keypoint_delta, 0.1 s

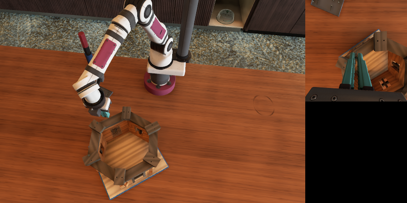R -180 720 392, 2 98 17, 98 2 -20, 6. Camera 936, 0 85 53, 100 0 0

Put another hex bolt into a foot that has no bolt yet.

R530485470498504460486504464
